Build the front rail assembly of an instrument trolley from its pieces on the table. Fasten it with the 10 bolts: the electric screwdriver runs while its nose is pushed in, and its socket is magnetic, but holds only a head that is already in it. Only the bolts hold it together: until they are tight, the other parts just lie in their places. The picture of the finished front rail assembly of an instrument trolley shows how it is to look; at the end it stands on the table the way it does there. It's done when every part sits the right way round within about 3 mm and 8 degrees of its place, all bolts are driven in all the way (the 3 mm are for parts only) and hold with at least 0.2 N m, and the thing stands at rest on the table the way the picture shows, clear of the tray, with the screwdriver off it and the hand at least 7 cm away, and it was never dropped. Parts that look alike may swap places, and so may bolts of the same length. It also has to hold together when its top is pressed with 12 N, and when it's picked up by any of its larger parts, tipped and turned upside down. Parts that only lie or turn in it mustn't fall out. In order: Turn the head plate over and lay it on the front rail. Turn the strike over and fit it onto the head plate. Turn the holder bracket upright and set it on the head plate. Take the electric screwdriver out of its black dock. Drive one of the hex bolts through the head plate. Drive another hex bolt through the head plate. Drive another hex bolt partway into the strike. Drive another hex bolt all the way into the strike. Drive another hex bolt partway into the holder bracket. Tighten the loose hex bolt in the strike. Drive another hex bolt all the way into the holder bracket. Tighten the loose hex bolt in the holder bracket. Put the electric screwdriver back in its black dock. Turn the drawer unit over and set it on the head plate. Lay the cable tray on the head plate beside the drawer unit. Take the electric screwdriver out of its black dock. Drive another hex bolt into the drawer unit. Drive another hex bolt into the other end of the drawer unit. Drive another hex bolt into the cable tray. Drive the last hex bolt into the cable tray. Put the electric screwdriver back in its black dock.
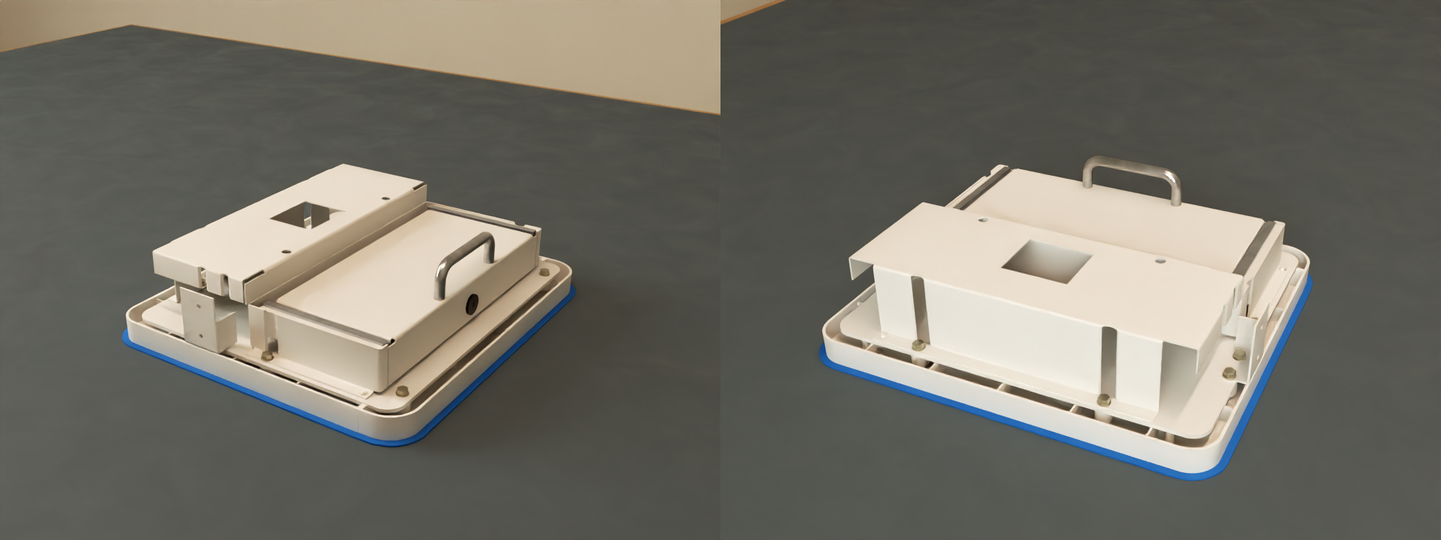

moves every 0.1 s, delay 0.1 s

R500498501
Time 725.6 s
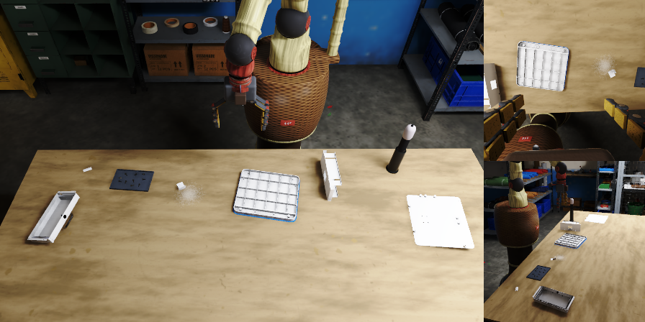C548 R501703473500600500400500499132e534573552

hold
R501499501
hold
hold
hold
R500498501
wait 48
R501500501
R501503501e499506497
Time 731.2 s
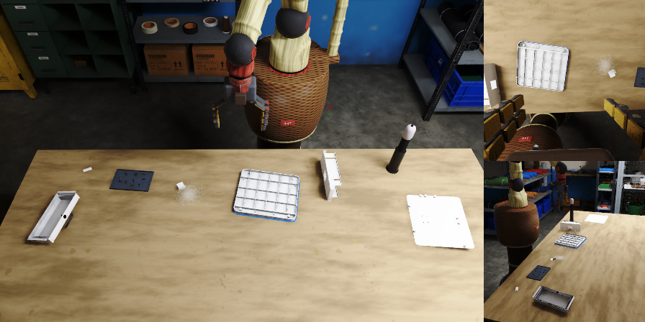C548 R501703473500600500400500499132e534573552

R500508501e499511497
R500513502e499516498
R500517501e500520498
R501521501e500525498
R501525501e500528498
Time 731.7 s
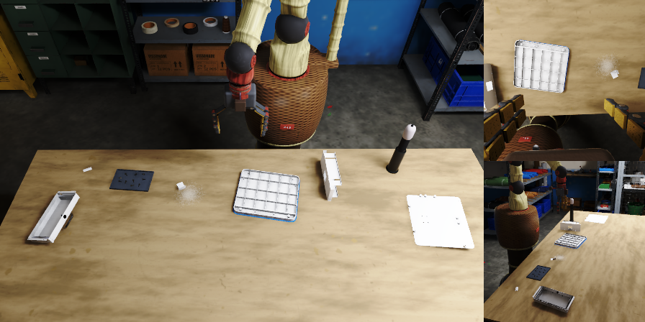C548 R501710473500600500400500499132e534579552

R501528501e499531498
R500531501e499534498
R500533501e499536498
R500535502e500537498
R501536502e500538498
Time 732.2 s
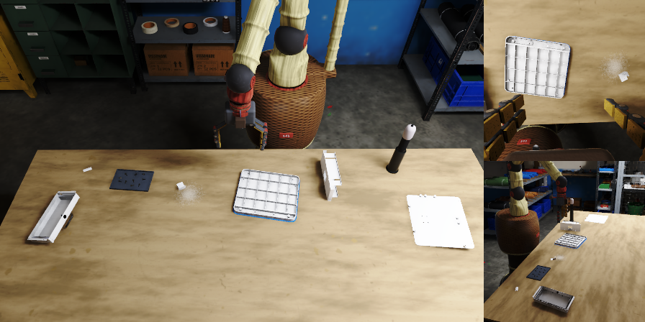C548 R501728473500600500400500499132e534595552

R501536501e500539499
R500535501e500539499
R500535501e500538499
R500533501e500536498
R501531501e500533498
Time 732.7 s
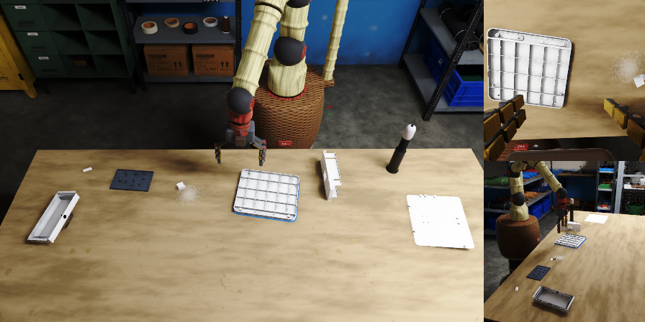C548 R501748473500600500400500499132e534616552

R501528501e500531498
R500525501e500528499
R500521501e500524498
R500517501e499519498
R500512500e500515498
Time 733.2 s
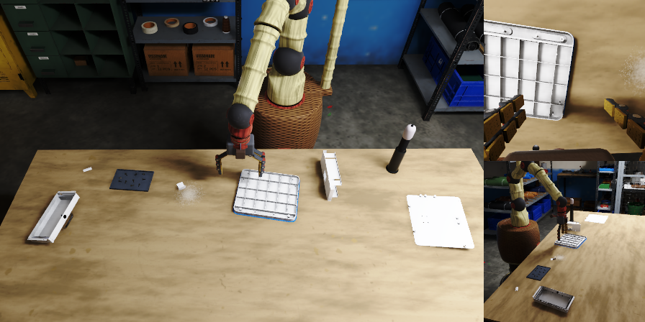C548 R501762473500600500400500499132e534631552

R500508501
R501503501
hold
hold
hold
R500499501
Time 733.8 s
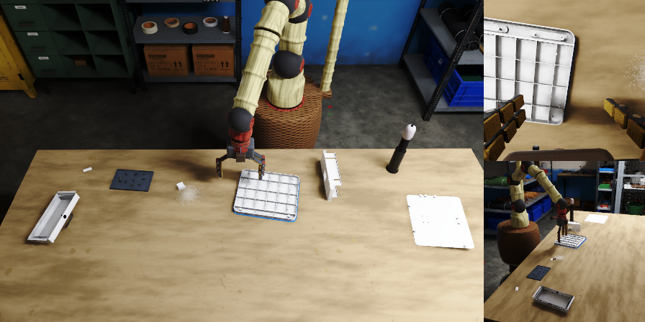C548 R502765473500600500400500499132e534635552

hold
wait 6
R500492501
R501483500
R501471500
R501462501
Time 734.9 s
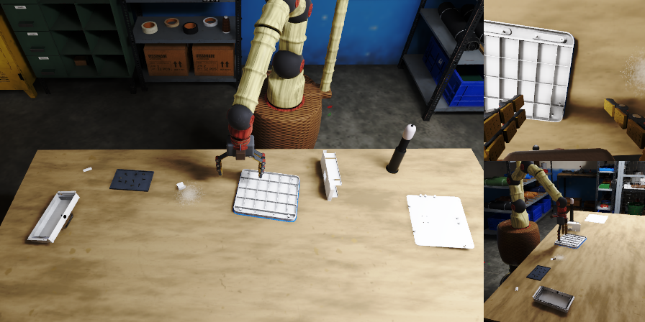C548 R502761473500600499400500499132e534634553

R500455501
R500454502
R499453501
R499453501
R500453501
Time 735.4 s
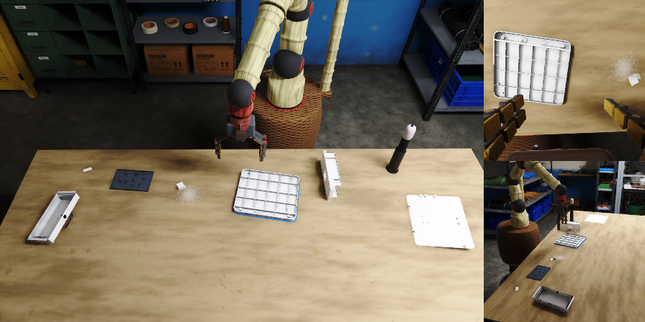C548 R501737473500600499400500499132e538627561

R501454500
R502456500
R502459500
R502465501
R501474501
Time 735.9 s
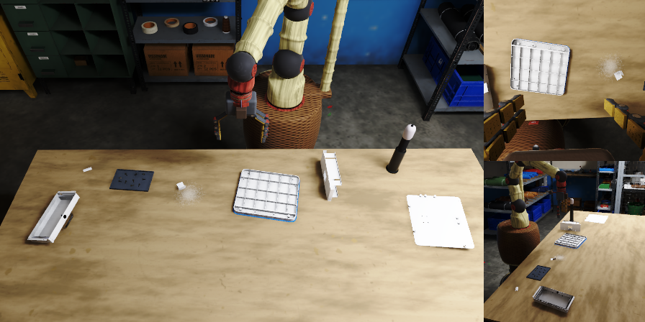C548 R502715473500600499400500499132e540622567

R500484501
hold
hold
hold
hold
B500502500
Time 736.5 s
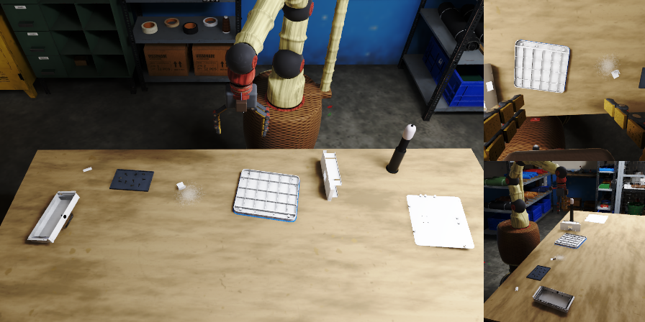C548 R502709473500600500400500499132e541620568

R500498501 B500507500
B500515500
B500524500
B499532500
B499540500
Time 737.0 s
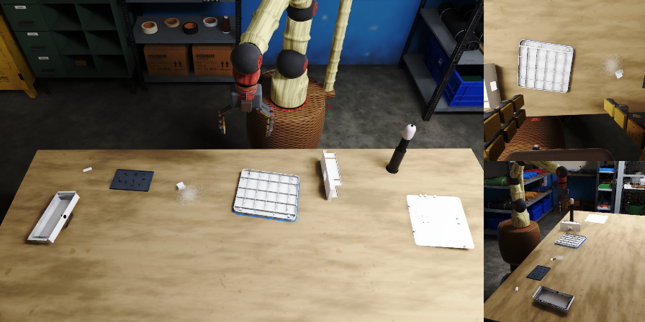C548 R507709473501600500400501499132e547620568

B500547500
B500553500
B499559500
B499564500
B499567499
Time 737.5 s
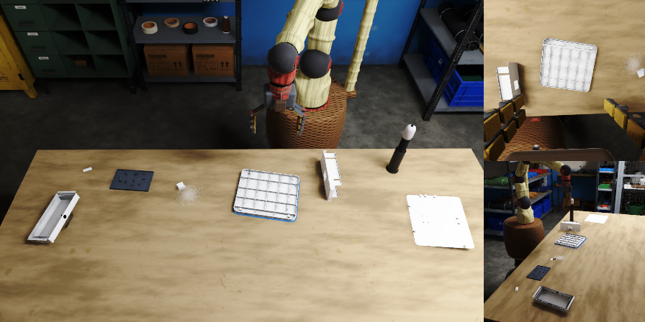C548 R534709474500600500400500499132e572620568

B499570499
B499572500
B499572500
B499571500
B499570500
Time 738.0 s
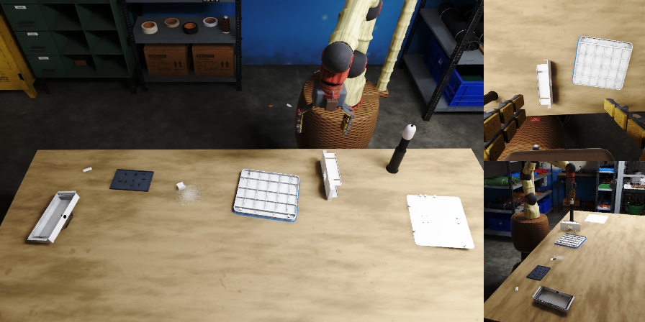C548 R571709475500600500400500500132e610620569

B500567500
B500563500
R499499501 B499559500
B499553500
B499546500
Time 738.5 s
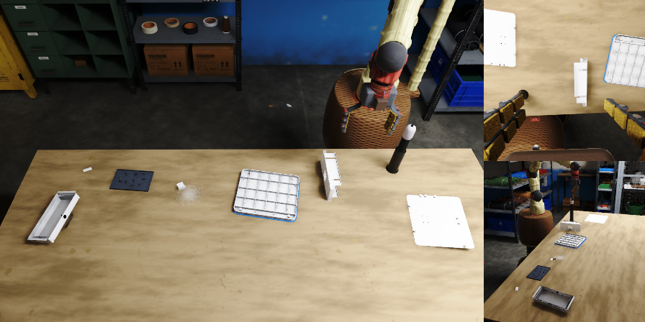C548 R606709475500600500400500500132e644620570

B499539500
B500531499
B500523499
B500515500
hold
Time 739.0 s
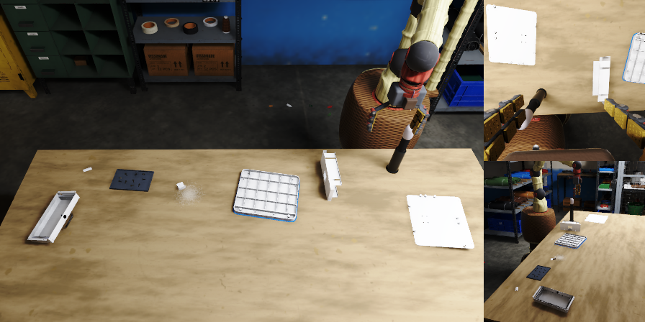C548 R625709476500600500400500500132e664620570

hold
hold
hold
hold
hold
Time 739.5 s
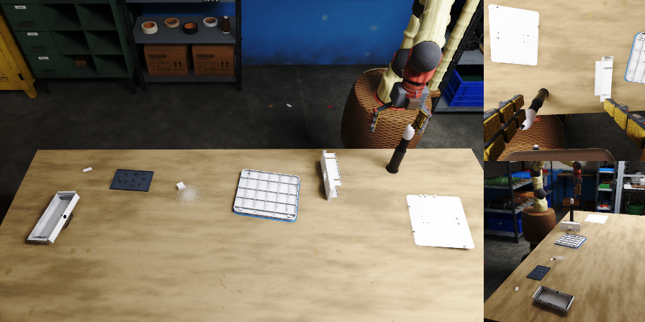C548 R626709476500600500400500500132e665620570

hold
hold
hold
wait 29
R505501499500500501493
R513506494499499504500
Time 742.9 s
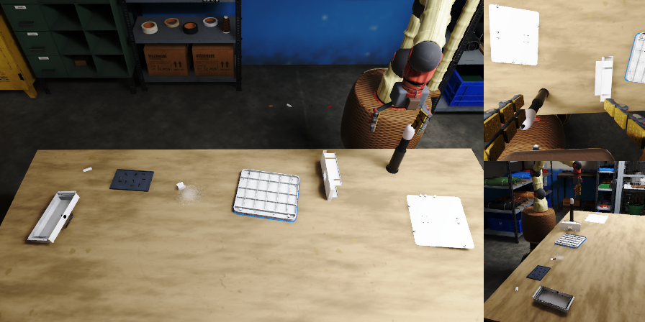C548 R627709476500600500400500500132e665620570

R523512488498498506480
R530517484498497508500
R534520482498497510469
R537521480498498510500
R539521479498497510475
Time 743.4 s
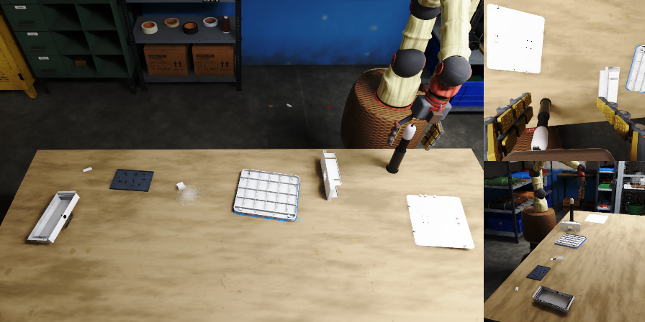C548 R641718468486599497401486496108e669622569

R540521478498497510500
R541521478497497510484
R542522479497497510500
R542523480498497511490
R542523479498496511500
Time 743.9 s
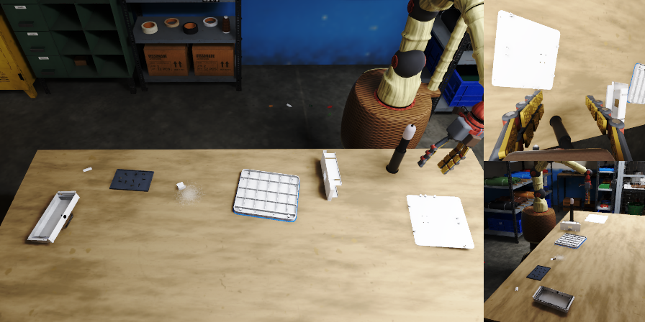C548 R663730456466594492406466492077e676626559

R542524477498496511497
R541523477498497511500
R541523477498497511500
R541522478498497511500
R541521479499497510500
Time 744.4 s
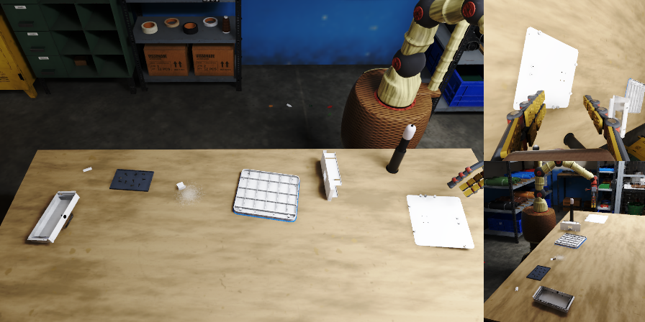C548 R685744443447584487417446488070e690636542

R539520481499497510500
R533517484499498509500
R524513488499498507500
R513506493
R504501498499499501500
